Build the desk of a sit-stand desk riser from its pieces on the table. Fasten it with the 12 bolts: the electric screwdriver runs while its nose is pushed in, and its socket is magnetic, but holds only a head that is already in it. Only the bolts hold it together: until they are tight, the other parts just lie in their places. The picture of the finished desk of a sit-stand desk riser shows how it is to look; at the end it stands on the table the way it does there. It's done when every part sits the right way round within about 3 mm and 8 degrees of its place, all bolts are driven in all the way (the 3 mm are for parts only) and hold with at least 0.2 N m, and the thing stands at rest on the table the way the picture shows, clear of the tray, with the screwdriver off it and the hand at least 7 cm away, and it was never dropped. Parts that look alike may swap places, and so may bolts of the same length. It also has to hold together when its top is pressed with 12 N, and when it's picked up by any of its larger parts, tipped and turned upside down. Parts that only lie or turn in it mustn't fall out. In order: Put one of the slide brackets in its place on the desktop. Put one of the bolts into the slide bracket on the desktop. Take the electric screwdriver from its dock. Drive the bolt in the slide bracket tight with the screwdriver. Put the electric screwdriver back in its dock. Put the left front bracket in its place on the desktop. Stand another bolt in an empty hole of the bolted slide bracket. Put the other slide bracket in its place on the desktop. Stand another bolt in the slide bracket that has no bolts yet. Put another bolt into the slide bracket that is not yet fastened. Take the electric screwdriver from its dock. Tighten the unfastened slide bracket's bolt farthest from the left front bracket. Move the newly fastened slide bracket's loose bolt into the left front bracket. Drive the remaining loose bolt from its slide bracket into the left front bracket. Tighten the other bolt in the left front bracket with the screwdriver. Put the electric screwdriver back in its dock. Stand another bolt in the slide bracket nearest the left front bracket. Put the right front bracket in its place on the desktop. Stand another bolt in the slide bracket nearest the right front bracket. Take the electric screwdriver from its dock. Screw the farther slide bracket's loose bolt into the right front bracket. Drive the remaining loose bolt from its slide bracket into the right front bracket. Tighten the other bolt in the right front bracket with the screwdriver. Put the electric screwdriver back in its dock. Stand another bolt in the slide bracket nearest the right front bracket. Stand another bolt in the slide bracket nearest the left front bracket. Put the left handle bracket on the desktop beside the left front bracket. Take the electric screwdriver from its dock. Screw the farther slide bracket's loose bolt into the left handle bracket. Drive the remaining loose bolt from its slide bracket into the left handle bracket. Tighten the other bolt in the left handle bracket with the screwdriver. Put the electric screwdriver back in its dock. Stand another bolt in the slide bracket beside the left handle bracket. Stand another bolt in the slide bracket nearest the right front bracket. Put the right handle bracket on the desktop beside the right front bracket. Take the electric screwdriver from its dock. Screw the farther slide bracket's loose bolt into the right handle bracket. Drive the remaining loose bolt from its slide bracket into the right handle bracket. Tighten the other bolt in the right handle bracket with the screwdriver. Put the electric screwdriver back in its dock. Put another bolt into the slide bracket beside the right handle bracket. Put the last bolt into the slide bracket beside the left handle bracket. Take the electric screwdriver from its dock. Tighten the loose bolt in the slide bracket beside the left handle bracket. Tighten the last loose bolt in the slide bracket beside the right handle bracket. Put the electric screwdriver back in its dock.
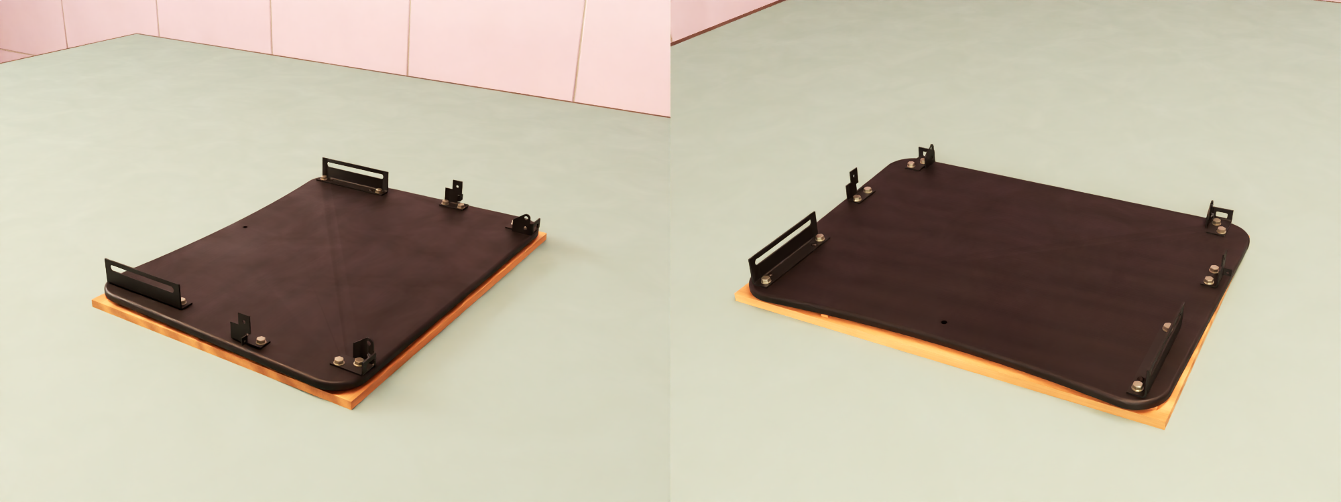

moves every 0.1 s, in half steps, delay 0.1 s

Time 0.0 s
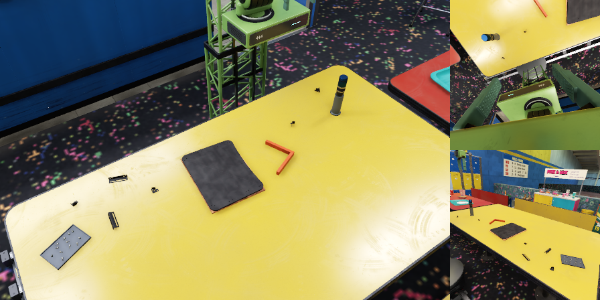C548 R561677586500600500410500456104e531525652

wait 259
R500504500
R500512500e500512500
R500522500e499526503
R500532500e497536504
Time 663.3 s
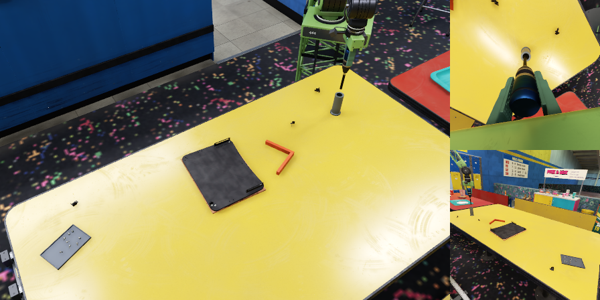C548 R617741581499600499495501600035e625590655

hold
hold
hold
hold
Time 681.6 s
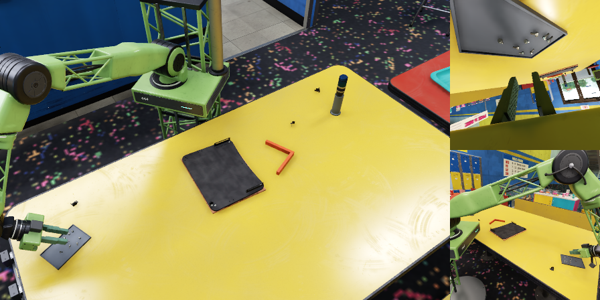C548 R358793413580558516481499598027e348668471

R464536475501498479503
R473526482502500486495
R483516488502500490500
R495506494
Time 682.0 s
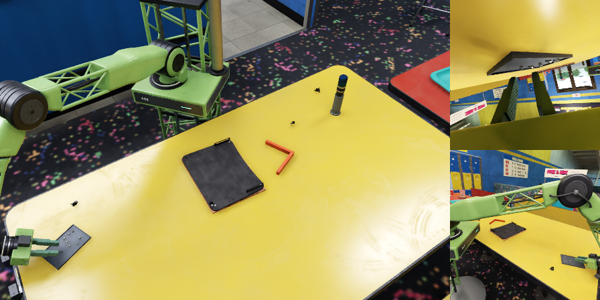C548 R351800408586547518479500598026e340688466

hold
hold
hold
hold
hold
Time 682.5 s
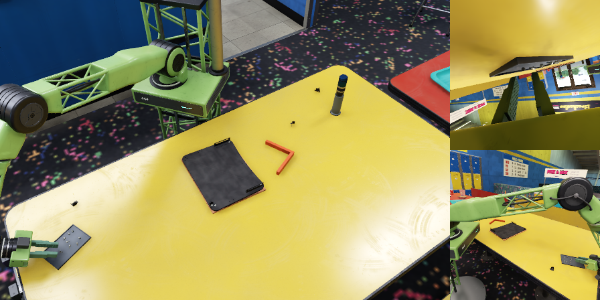C548 R351801408587545518479500598026e339691466

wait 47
R500500500500500500486
R500504500
R503506501500498500500
R503506501
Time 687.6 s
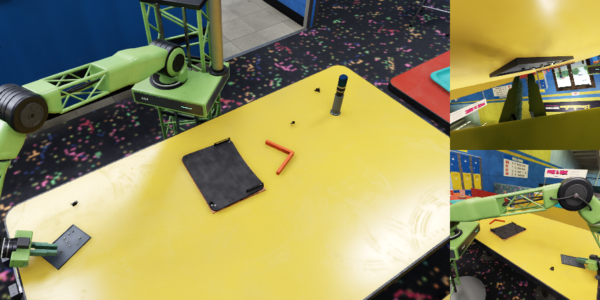C548 R351801408587546519479500598012e339691465

R503506501500498500500
R503506501
R504508500500498500500
R504506503
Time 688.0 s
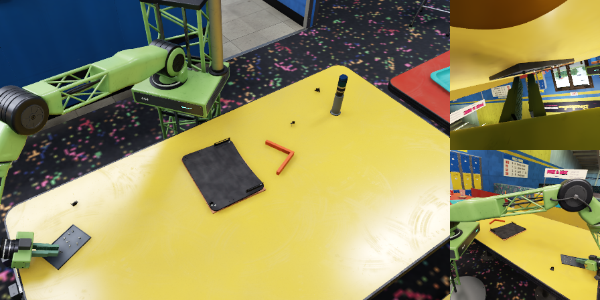C548 R351802408587545520478500597012e339692465

R504508503
hold
R503504501
R503504501
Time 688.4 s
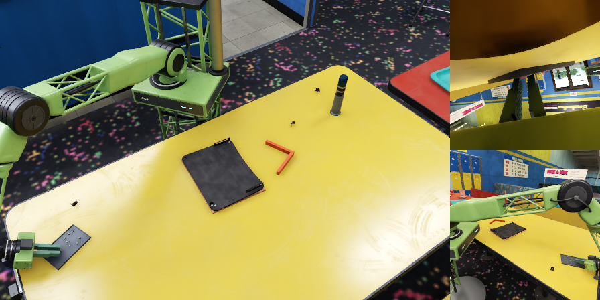C548 R352804409587545520477501597012e340693464

hold
R500504500
R501504502
hold
R500500500
hold
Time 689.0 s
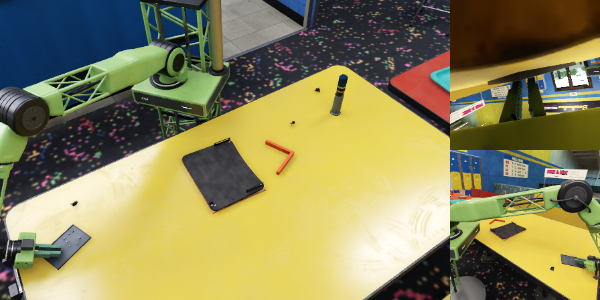C548 R352804409587545520477501597012e340693464

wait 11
R502500499500500500488
hold
hold
hold
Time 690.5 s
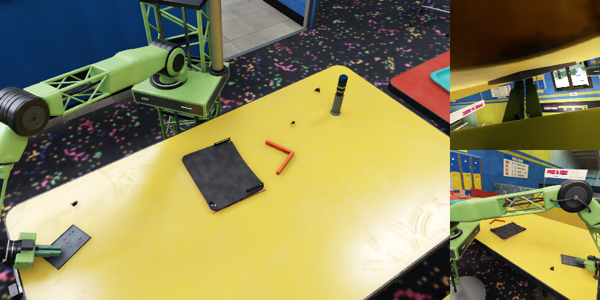C548 R353804409587546520477500597005e340693464

hold
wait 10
R501494502
R501480502
R500460500
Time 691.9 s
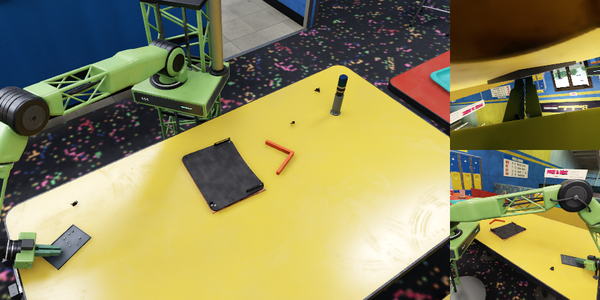C548 R353803409587545520477500597005e340693464

R500442500
R500434500
R500436500
R500446500
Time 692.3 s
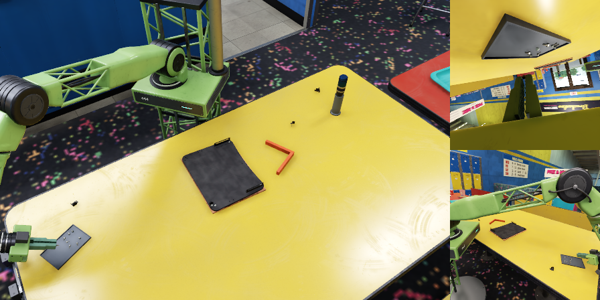C548 R353791409587546520477501597005e342684467

R502462499
R502478499
R500490500
hold
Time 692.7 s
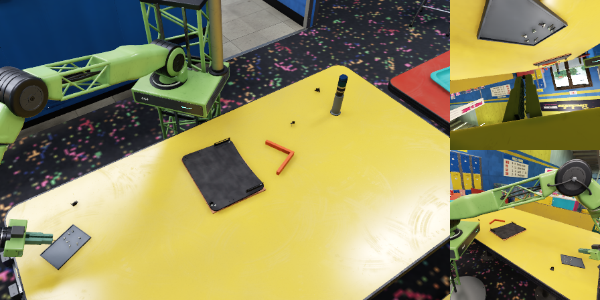C548 R353784409587546520477501597005e343678469

hold
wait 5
B497501500
B493505500
B487511500
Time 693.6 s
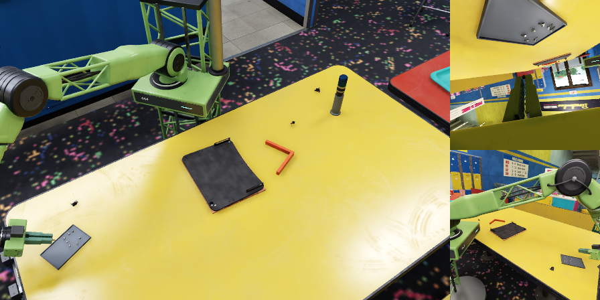C548 R353784409587545520477500597005e343678469

B480516500
B474520500
B469524500
B465529500
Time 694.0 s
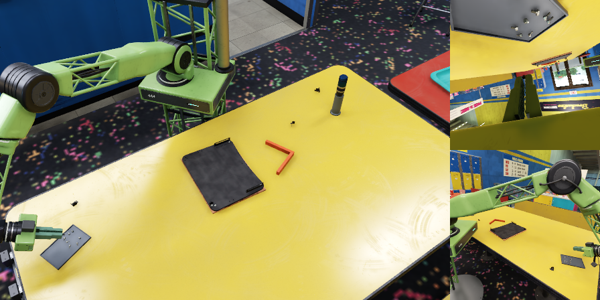C548 R361784414587545520477500597005e352678475

B460533500
B456535500
B452538500
B449540500
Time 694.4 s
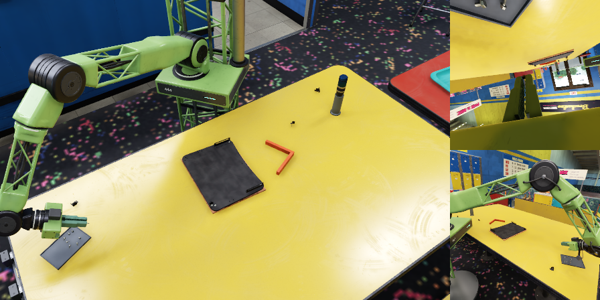C548 R380783426587545520477501597005e370678486

R501500502 B447542500
B446544500
B444545500
B444544500
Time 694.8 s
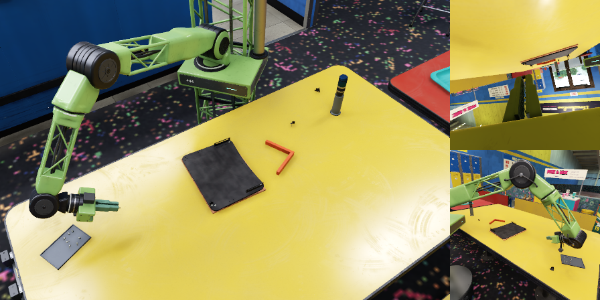C548 R405784441587545520477500597005e395678501

B444544499
B445544499
B447543500
B449541500
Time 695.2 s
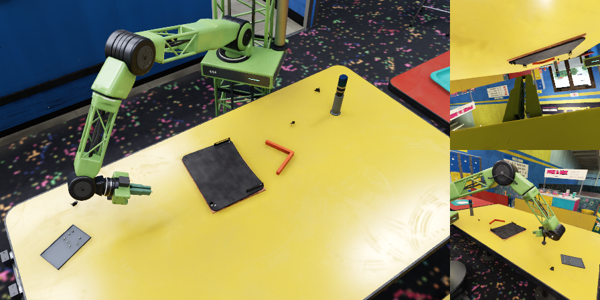C548 R431784458587545520477501597005e421678518

B452538500
B455535500
B459532500
B464530500
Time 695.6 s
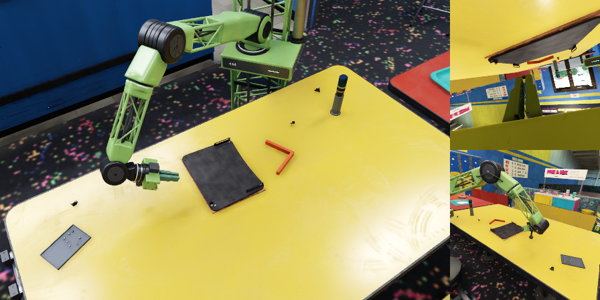C548 R454783473587546520477501597005e444678533

B469526500
B473520500
B479516500
B486512500
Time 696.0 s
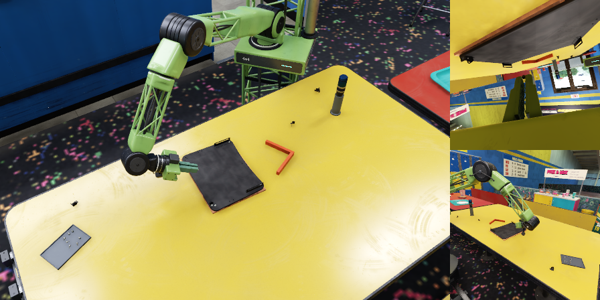C548 R469784482587546520477500597005e459678542

B492507500
hold
hold
hold
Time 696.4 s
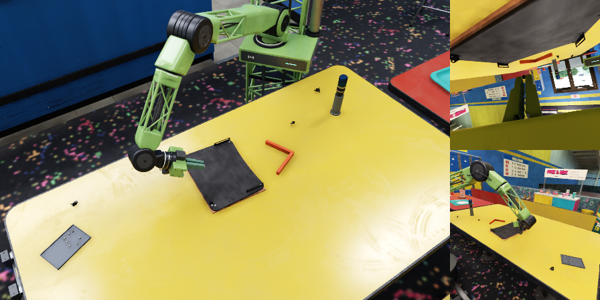C548 R474784485587546520477501597005e464678545

hold
hold
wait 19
R502500499
R505498497495498503500
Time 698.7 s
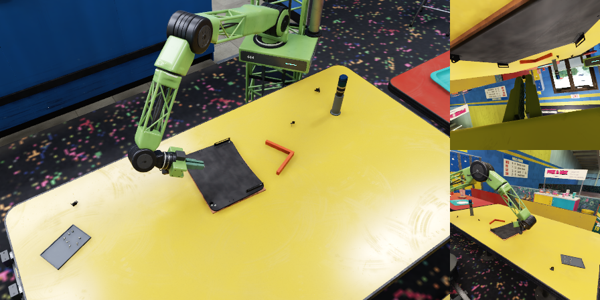C548 R473784485587546520477501597005e464678545

R509498496490494507500
R515498495483490510500
R521498492476488514500
R522498490473484517500
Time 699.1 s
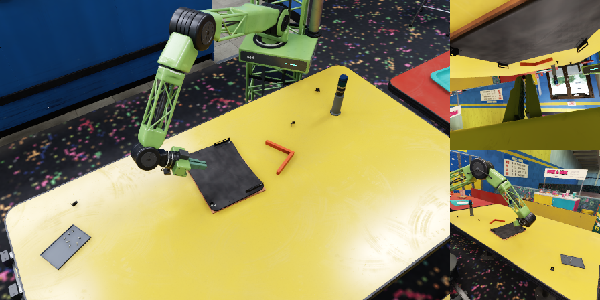C548 R476784484583552520472509596005e466675545

R522500490473482517500
R522502490473480517500
R521500492473480517500
R522500490473480517500
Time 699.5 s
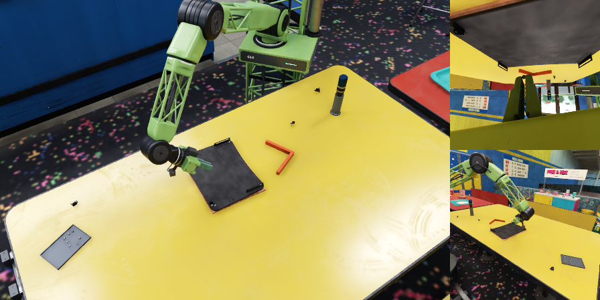C548 R481784482573566518457523587005e474666545

R522502490475478517500
R523504491475476517500
R524504491475476517500
R523504491476476516500
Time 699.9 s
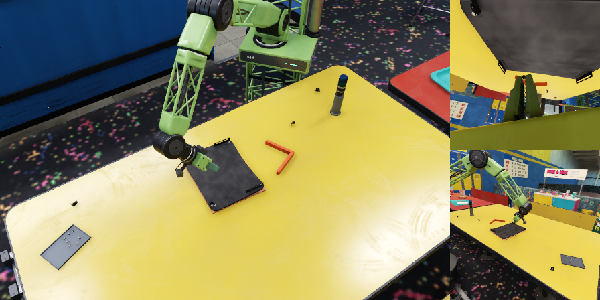C548 R486784480561577516440533573005e482658546

R522504490476474516500
R523506491476474516500
R522506494478474515500
R523506491478472515500
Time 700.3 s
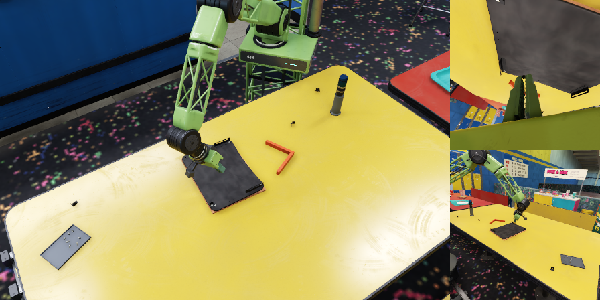C548 R491786478549586512424536554005e490651546

R523506491478472515500
R521508492481472516500
R521508492481472516500
R520506491480470514500
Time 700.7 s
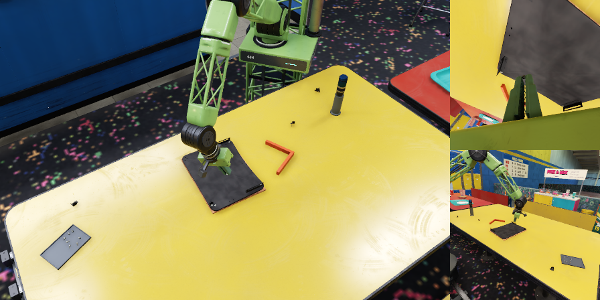C548 R495787476537592508411533531005e498646547

R522506490482470513500
R522510490483470515500
R523512491483470515500
R523510491484470512500
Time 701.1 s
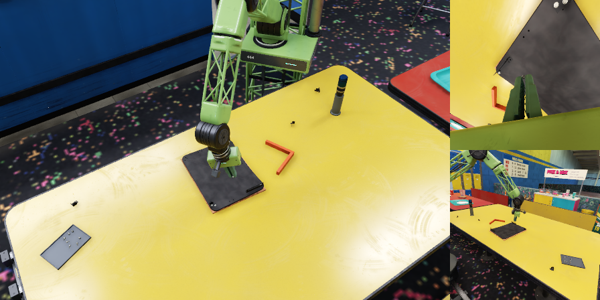C548 R500789474526596502404526505005e505643547

R520512491484470512500
R522512490485468514500
R522512490485468514500
R522514490485468514500
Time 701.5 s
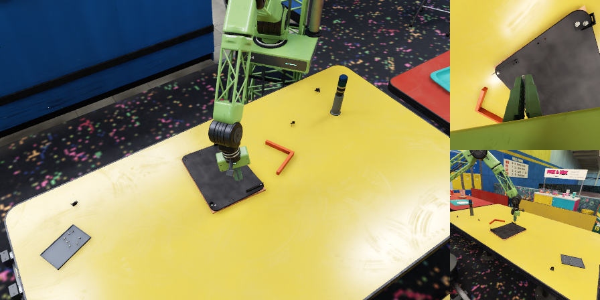C548 R504792472517598495403516479005e512641546

R522516490486468513500
R520514491488472512500
R516514492490478511500
R512516497493484508500
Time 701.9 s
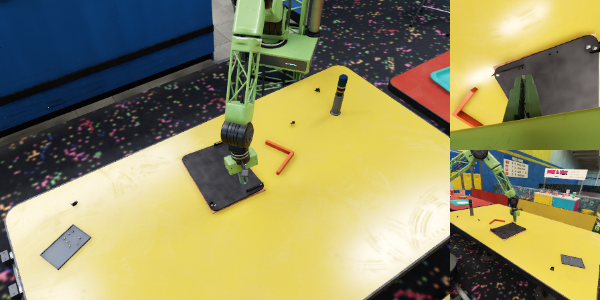C548 R509795470509599489410504457005e518641545

R508518498497490504500
R502512499
R500504500
hold
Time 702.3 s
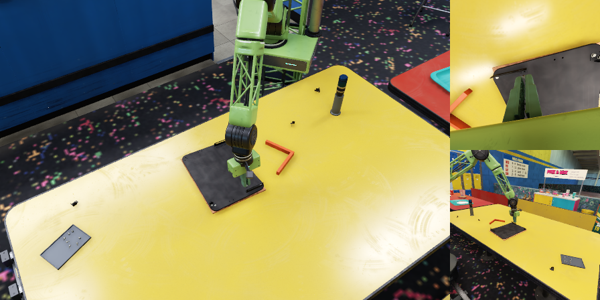C548 R510798469508599487412501452005e520642544

hold
hold
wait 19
R499504498
R499510498
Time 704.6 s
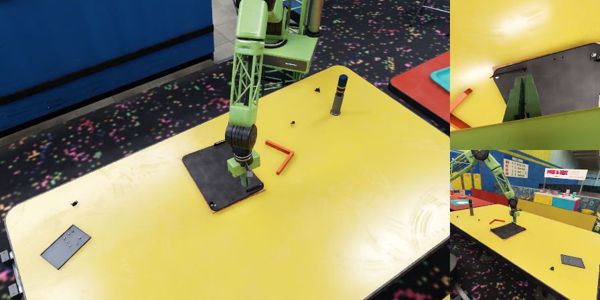C548 R510798470508599487412501452005e519642544

R500512500
R500510500
R500510500
R502512499
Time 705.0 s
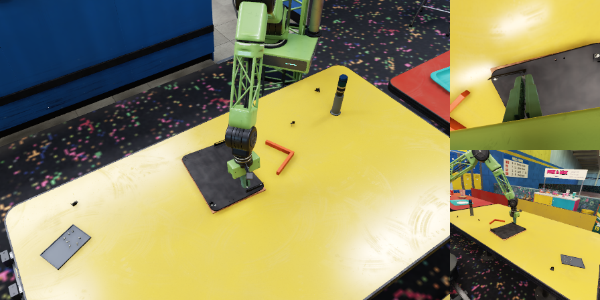C548 R510800469508599487412501452005e519643543

R502512499
R500510500
R500510500
R500510500
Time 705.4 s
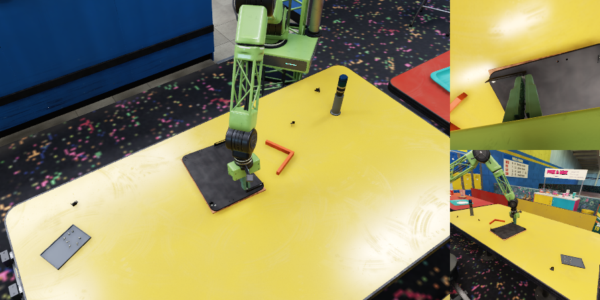C548 R510803469508599487412501452005e519645542

R502508499
hold
hold
R501500502
hold
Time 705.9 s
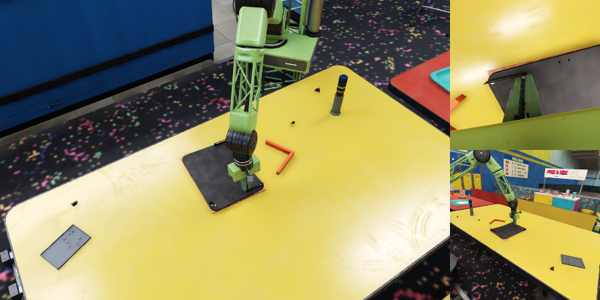C548 R510804469508599487412501452005e519646541

R498500501
R497502499
R497502499
R499502498
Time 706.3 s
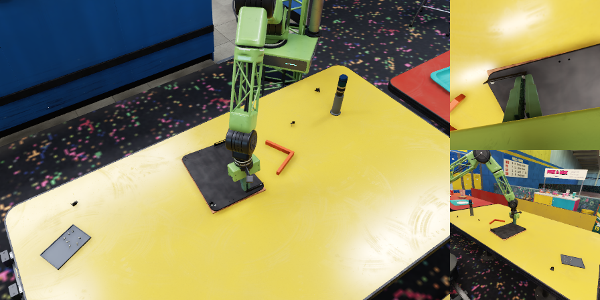C548 R510804469508599487412501452005e519646541

R499500498
R502500499
R502500499498500501500
hold
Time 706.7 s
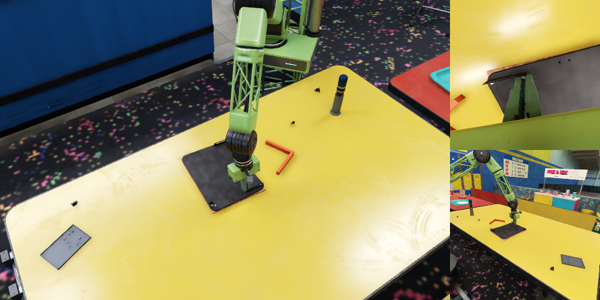C548 R510804469508599487412501452005e519646541

R501500502
hold
R498502501
hold
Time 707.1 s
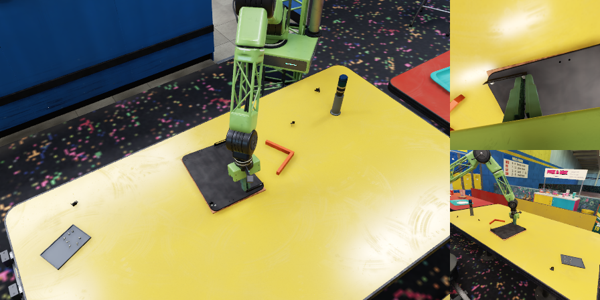C548 R510804469507599486412500452005e519646541

R499502498
hold
R502502499
hold
hold
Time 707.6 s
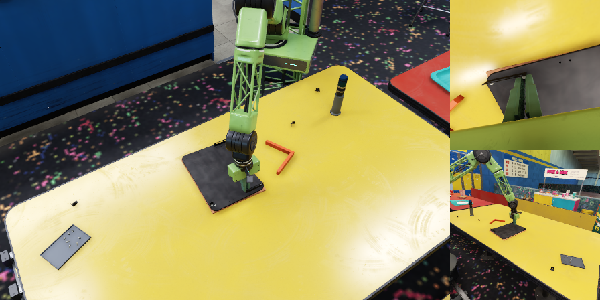C548 R510805469507599487412500452005e519647541

R500502500
hold
R500502500
hold
R498502501
hold
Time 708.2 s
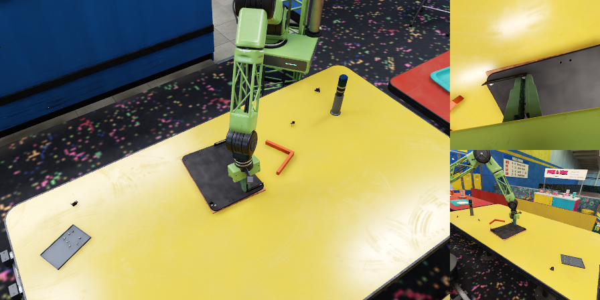C548 R510805469507599486412500452005e519647540

R500504500
hold
hold
R502506499
R500506500
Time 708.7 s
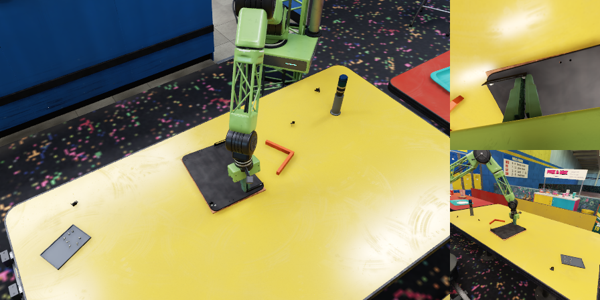C548 R510805469508599486412500452005e519647540

R500502500
hold
hold
R502502499
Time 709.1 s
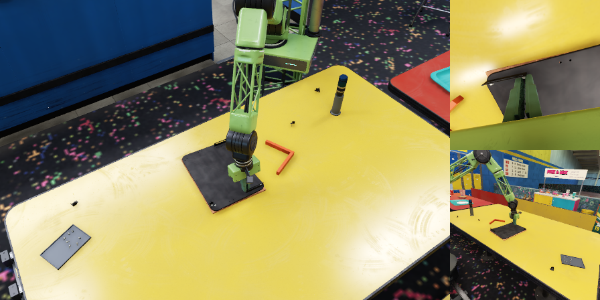C548 R510805469507599486412500452005e519647541

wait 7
R500500500
hold
hold
hold
hold
R500500500500500500514
R500500500500500500504
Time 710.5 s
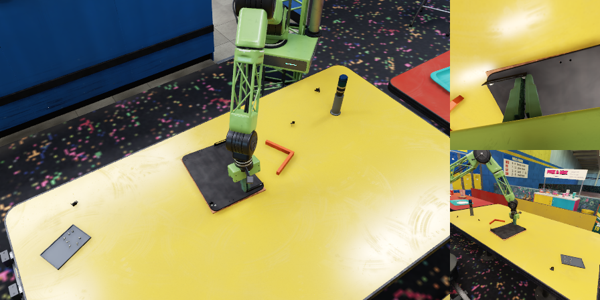C548 R510805469507599486412500452005e519647541

hold
hold
hold
hold
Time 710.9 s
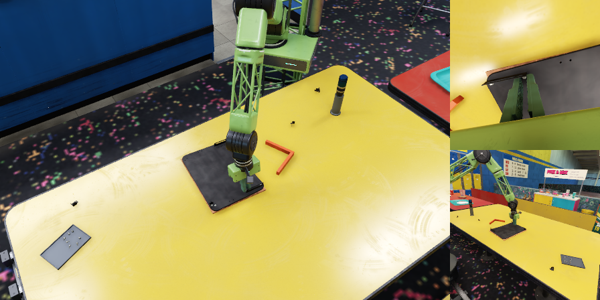C548 R510805469507599486412500452010e519647541

hold
hold
hold
hold
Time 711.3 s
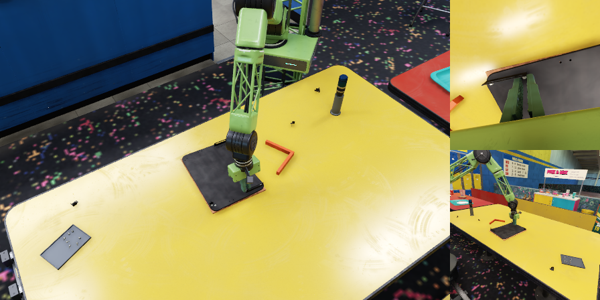C548 R510805469507599486412500452010e519647541

hold
hold
hold
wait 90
R499488498
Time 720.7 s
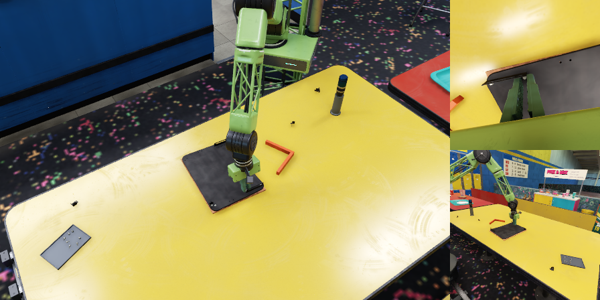C548 R510805469507599486412500452010e519647541

R499474498
R500456500
R500446500
R500436500
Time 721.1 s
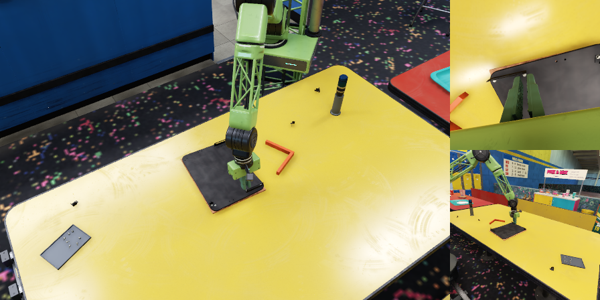C548 R510800469507599486412500452010e519643543

R500432500
R501442502
R502458499
R502478499
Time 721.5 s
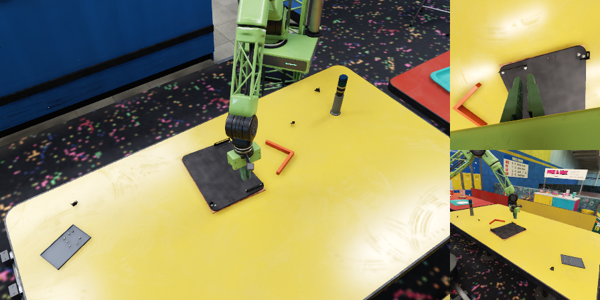C548 R510786469507599486412500452010e521634549

hold
R500498500
hold
hold
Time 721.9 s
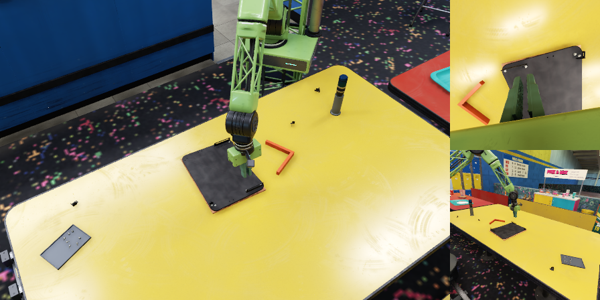C548 R510783469507599486412500452010e521633551

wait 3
R498500501 B501499500
B506494498
B515487496
B526480493
B535473491
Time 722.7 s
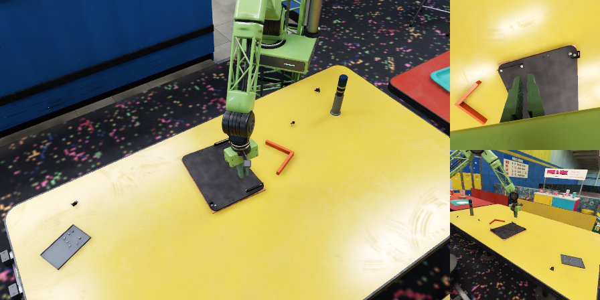C548 R506783468507599486412500453010e517633549

B541468490
B547464488
B550462487
B552462487
